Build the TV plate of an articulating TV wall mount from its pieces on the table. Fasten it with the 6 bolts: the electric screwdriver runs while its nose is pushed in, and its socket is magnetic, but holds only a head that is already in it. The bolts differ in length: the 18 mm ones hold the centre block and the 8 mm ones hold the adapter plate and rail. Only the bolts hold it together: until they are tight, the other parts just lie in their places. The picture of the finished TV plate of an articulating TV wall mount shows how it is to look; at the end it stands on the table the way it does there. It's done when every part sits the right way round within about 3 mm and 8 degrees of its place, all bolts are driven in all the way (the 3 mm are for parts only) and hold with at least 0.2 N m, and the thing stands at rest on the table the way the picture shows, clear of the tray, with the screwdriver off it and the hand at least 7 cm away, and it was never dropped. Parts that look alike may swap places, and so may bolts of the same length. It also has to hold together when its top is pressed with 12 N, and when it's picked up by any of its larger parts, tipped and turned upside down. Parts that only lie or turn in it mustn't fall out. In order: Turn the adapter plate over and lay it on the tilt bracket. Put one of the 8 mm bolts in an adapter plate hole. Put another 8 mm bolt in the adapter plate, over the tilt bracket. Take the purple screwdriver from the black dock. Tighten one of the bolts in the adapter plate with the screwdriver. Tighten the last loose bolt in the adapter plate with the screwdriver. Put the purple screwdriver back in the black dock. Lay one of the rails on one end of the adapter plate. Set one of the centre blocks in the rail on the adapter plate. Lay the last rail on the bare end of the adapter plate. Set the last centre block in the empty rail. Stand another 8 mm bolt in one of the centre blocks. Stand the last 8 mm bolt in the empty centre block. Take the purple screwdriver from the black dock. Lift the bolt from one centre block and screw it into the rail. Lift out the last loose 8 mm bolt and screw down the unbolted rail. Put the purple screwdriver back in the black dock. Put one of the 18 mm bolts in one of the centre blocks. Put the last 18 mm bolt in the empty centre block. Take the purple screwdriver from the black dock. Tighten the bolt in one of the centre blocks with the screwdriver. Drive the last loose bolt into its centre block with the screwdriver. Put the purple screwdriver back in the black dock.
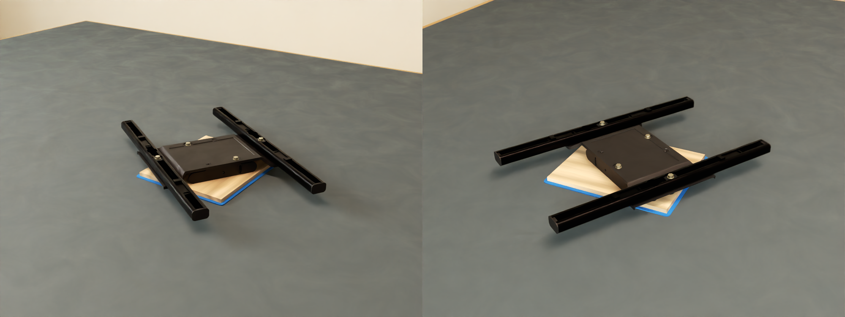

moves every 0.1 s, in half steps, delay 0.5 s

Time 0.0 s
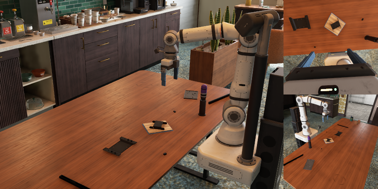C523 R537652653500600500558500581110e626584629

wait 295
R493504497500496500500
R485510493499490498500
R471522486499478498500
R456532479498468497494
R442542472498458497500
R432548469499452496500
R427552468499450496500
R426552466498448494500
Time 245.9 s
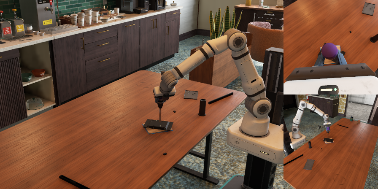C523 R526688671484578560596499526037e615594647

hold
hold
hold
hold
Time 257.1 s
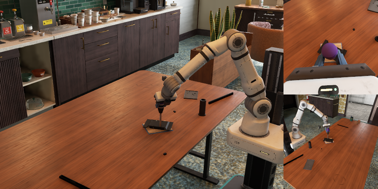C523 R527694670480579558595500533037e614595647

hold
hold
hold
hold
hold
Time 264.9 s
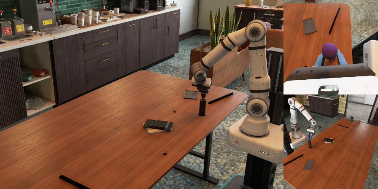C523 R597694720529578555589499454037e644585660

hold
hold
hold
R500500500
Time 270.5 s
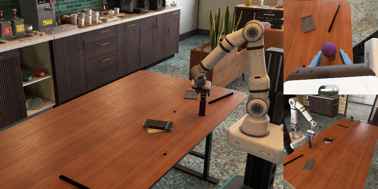C523 R596695718529579555589499454058e643585659

R510442522484526509500
R522448543480534514500
R530454557478540518500
R533454562479544519500
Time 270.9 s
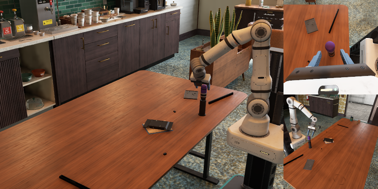C523 R593682712529579554589500454063e650585656

R532454560480544521500
R529456560483542521500
R529456560484542523500
R530456562485544525500
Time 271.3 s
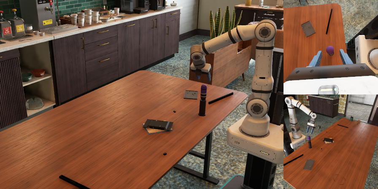C523 R595670716531586541580499440060e654584655

R532456563487544526500
R533460562489542527500
R532466560493542525500
R533486558495542518500
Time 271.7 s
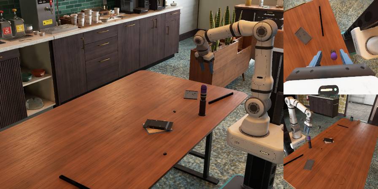C523 R603660729526595517555500417060e653584658

R532510556498542511500
R528542554501538504500
R525568551501538497500
R527586549500536493500
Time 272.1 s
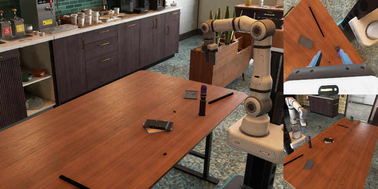C523 R608652740512599504531500405060e652585661

R525592551500536490500
R525594551500536490500
R523594550499538488500
R524594552498538490500
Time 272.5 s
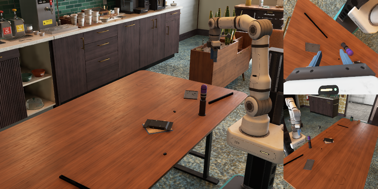C523 R615655753503600500500500400060e650586670

R525592551499536491500
R529594548497536492500
R530594547496536491500
R531594549496536491500
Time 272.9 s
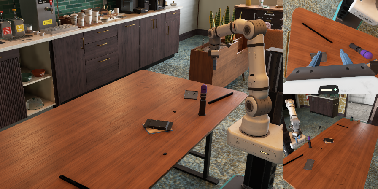C523 R621674763509600497474499404060e646590684

R529590553496536491500
R527584549495534493500
R520576542497530495500
R515558529498522497500
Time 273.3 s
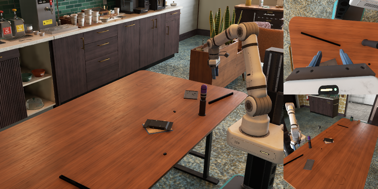C523 R626693773514599491449499414060e643597700

R510542518498514497500
R505528511
R502520503
R500510500
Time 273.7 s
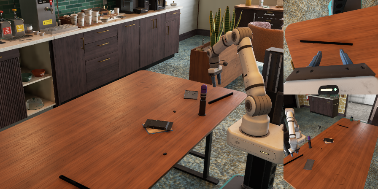C523 R632709782516597484432500427060e642606713

hold
hold
hold
hold
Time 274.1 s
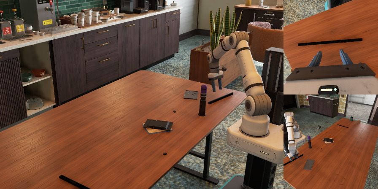C523 R634719787517597480424500435060e642613722

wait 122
R500500500501500502500
R502506499506500505500
R505512497512502511500
R508518494520502518500
R512522492526500523500
R512528492524500520500
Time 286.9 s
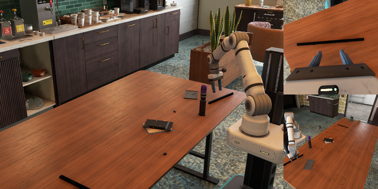C523 R634720787516597481424500435060e642613722

R510528493515500511500
R504522495506500505500
R504512495
R505504494
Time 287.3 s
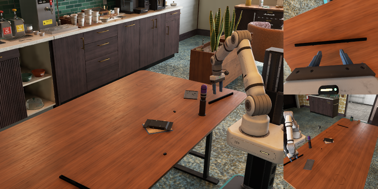C523 R635723786507599490423500436060e644610719

R507502493
R508498490
R508496490
R508496490
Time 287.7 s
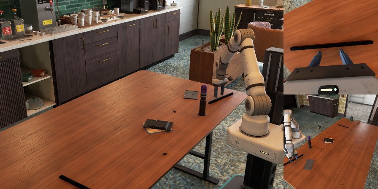C523 R637728784500600500424500436060e648607717

R508498490
R508498490
R506500491
R507500493
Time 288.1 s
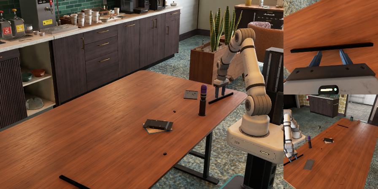C523 R638728783500600500424500436060e649606715

R507498493
R507498493
R505498494
hold
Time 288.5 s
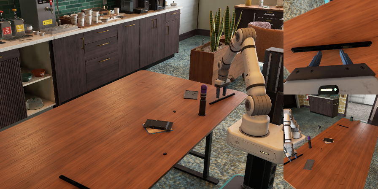C523 R640728781500600500424500435060e649605715

R502500499
hold
hold
hold
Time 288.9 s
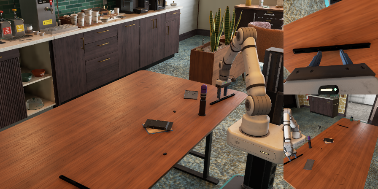C523 R641728780500600500424500435060e650604713

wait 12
R500496500
R499484498
R499472498
R499466498500494500500
R500472500501486502500
R500484500501474502500
R500492500501462502470
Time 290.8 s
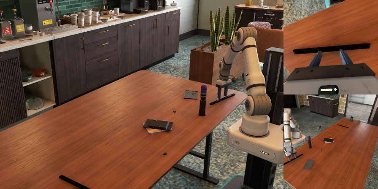C523 R641727779500600500424500436060e650604713

R501494502502454503500
R503494501502448503500
R503494501502446503500
R500494500502446503500
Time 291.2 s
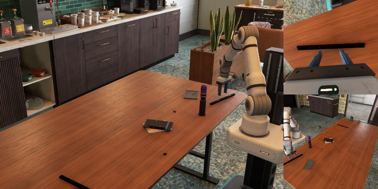C523 R641721779499600501430500429060e651602709

R501494502501448504500
R503494501501448504500
R503494501501446504500
R502494499501446504500
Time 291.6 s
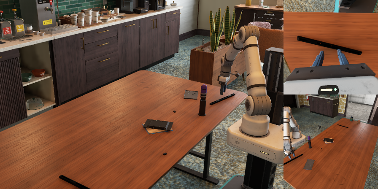C523 R642720779497600501459500409036e652601709

R502494499499446506500
R502496499498446504500
R503496501498446504500
R500496500498448504500
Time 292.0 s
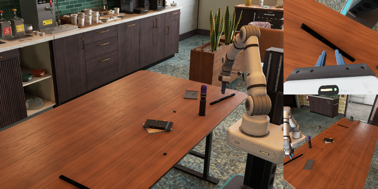C523 R642719779494600500490500401030e652601709

R502494499498448504500
R502494499498446504500
R503494501498446504500
R503494501498446504500
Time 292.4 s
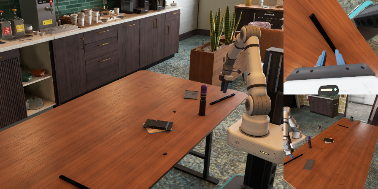C523 R642718779491600497528500404030e653601709

R503494501497446502500
R502494499497448502500
R500494500497448502500
R500494500496446501500
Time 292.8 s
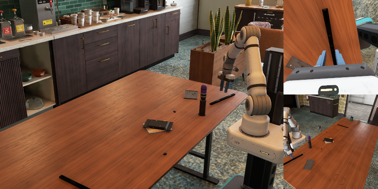C523 R643717779490599491565500424030e654602711

R500494500496446501500
R500494500496446501500
R500494500496448501500
R500494500496448501500
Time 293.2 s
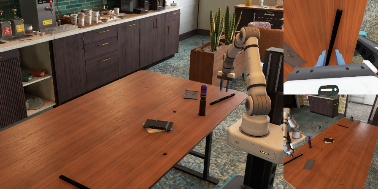C523 R643716779492599486586500449030e654603712

R501494502494446499500
R502494499494446499500
R502494499496446498500
R502494499497448499500
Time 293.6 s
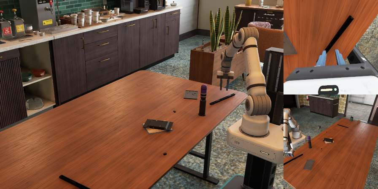C523 R643715779498598481599500489030e652605714

R502494499496448498500
R501496502496448498500
R501494502496446498500
R500494500498446497500
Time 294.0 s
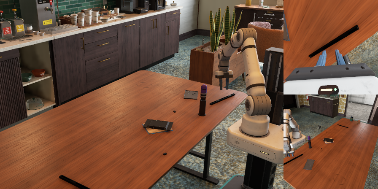C523 R644714779506597478596500527030e650606715

R502494499498446497500
R500494500498448497500
R501494502498448497500
R502494499497446495500
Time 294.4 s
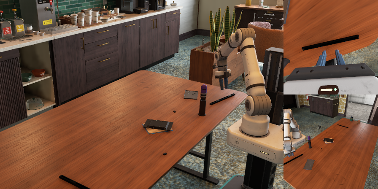C523 R644713780515597480580500560030e648605714

R502494499498446494500
R500494500499446496500
R500494500499448496500
R500494500499448496500
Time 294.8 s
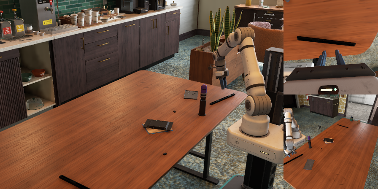C523 R644711780523596484556500583030e646604713

R500494500499448496500
R502494499501446497500
R503494501502446496500
R502494499502446496500
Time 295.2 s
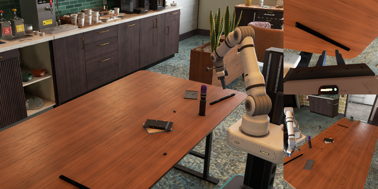C523 R645710780530595493521500598030e645602709

R502494499501448494500
R500494500502450496500
R500494500502454496500
R500498500503462498500
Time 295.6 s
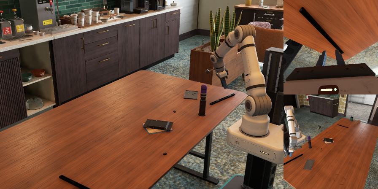C523 R645709780533594507479500598030e645598703

R502506499502474499500
R500510500500486500500
R500512500500494500500
R501512502
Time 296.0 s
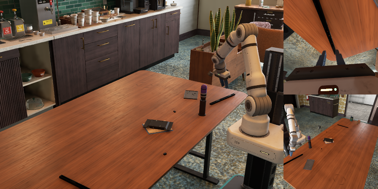C523 R645708780531593520446500584030e646595698

hold
hold
hold
hold
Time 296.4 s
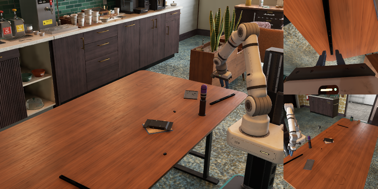C523 R645709780529593524436500577030e646595697

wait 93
R499502498498500501503
R499510498496500505500
R498520497491500511500
R495536493482500520496
R492546491475500527500
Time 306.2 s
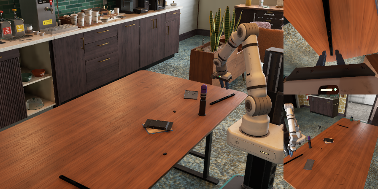C523 R645711780529593524436500577030e646595698

R490552492473500531500
R491548494476498529500
R494542495483498521500
R497532495489500512500
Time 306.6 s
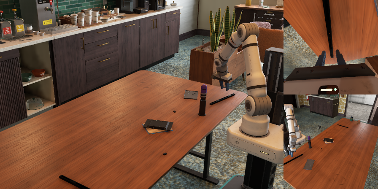C523 R645713779524595520436500577033e647596699

R498524497495500506500
R499516498
hold
hold
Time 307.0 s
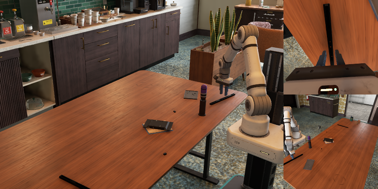C523 R643723778504600503435500576029e650601708

hold
hold
hold
hold
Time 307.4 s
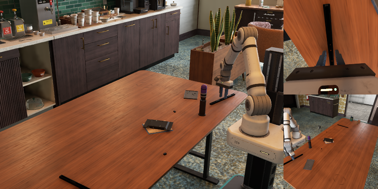C523 R643728777500600500435500576029e651603712

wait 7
R500500500
R500504500
R500510500
R500514500
R500516500
R499512498
R499508498
hold
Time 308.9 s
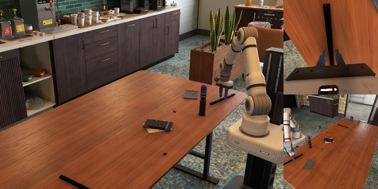C523 R643729777500600500435500576029e651604712

hold
hold
hold
hold
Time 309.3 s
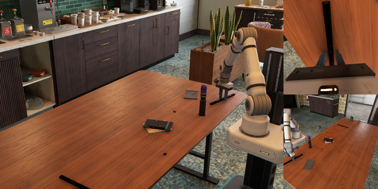C523 R643731777500600500435500576029e650605714

hold
R500500500500500500471
hold
hold
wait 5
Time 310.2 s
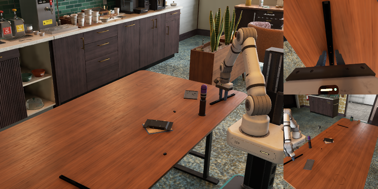C523 R643732777500600500435500576026e650605714

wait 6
R500490500
R500478500
R492470498
R481472496
R455482492
R430494487
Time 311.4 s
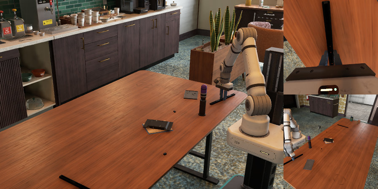C523 R643732777500600500435500576018e650605714

R412506485
R410510487
R427512490
R451512493
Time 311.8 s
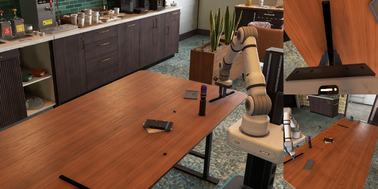C523 R640726777500600500435500576018e650603711

R475512495
R489514498
R497510499
hold
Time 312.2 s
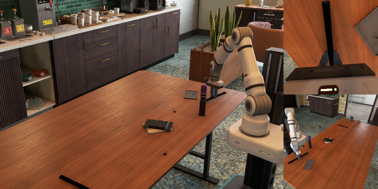C523 R623727775501600500435500576018e642603711

hold
hold
hold
hold
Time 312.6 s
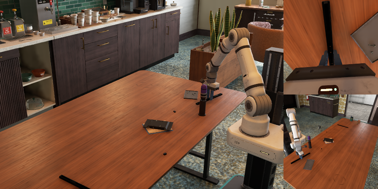C523 R618730774500600500435500576018e639605712

hold
R500500500
R500502500
R500504500
R499506498
R499506498
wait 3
